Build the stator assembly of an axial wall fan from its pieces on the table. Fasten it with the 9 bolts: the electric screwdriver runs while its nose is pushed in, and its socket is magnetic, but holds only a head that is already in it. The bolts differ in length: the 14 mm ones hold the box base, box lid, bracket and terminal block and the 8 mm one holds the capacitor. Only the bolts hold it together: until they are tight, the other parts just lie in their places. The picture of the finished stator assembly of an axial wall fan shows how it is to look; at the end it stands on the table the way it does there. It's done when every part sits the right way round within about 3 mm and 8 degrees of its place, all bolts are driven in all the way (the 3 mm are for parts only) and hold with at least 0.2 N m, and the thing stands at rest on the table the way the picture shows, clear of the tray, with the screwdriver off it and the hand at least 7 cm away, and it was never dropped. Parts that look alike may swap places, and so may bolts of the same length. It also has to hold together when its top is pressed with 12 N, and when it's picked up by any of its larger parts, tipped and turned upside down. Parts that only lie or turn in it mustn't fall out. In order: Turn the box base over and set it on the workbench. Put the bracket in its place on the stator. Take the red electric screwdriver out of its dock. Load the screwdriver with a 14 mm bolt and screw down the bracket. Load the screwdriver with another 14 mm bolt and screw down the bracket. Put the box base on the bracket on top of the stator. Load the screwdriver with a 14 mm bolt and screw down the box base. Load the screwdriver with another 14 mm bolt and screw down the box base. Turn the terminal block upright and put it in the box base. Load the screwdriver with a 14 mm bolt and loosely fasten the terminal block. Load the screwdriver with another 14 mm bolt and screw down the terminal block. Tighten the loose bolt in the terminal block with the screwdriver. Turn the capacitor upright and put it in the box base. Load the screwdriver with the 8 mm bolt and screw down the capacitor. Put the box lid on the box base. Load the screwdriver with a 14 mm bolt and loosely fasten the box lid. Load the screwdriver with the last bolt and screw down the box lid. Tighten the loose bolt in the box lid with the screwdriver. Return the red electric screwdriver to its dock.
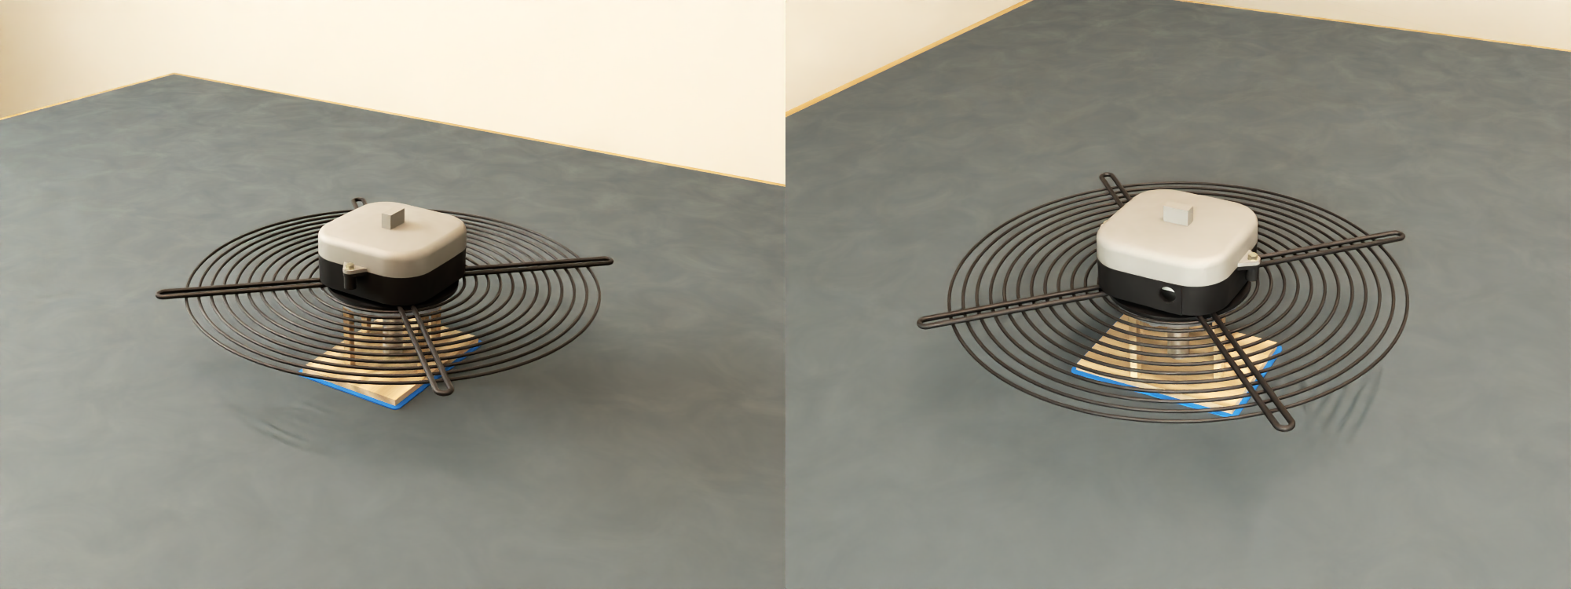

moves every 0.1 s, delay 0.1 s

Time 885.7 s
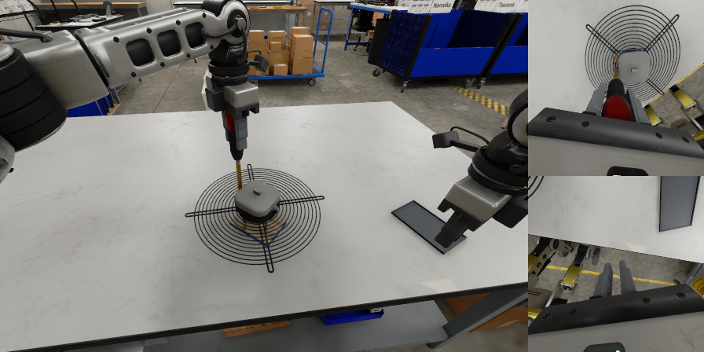C539 R576579305501600500587500550014e626536255 L486564354500600500560500420035e436519303 E500540

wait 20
L500500500
L500502500
L500503500
L500504500
hold
hold
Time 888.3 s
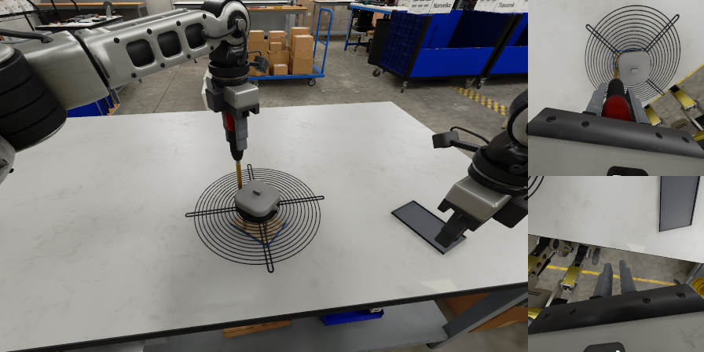C539 R576579305501600500587500550014e626536255 L486564354500600500560500420035e436519304 E500540

L500504500
hold
hold
hold
hold
hold
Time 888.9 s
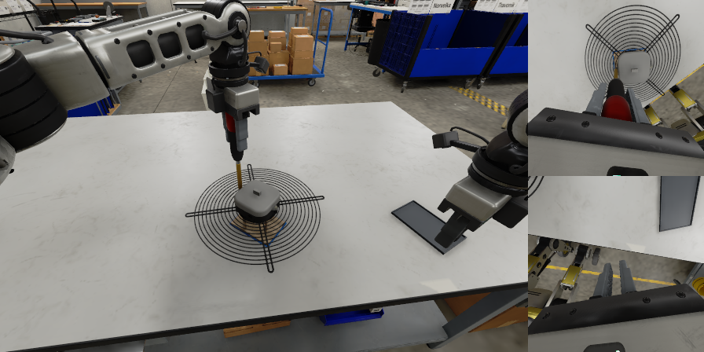C539 R576579305501600500587500550014e626536255 L486564354500600500560500420035e435519304 E500540

hold
L500504500
hold
hold
hold
